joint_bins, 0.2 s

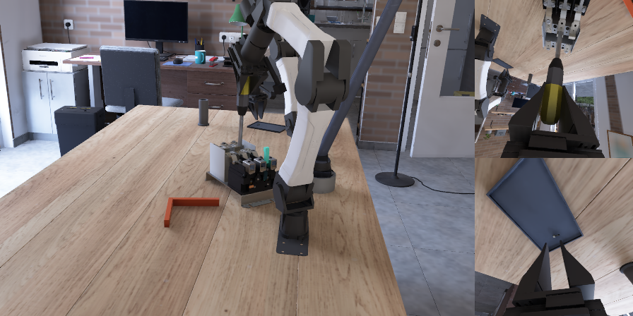R joints -60 29 87 61 90 -18, 232 -624 799, 3 -5 -100, 67 74 -2, 23. L joints 56 -18 87 71 91 1, 212 77 1046, 37 -53 -76, 82 58 0, 30. Camera 65 1336 1302, 12 -94 -33, -99 -14 3

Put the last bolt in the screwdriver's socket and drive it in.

130 123 131 129 128 100 77 128 128 128 128 128 128 68
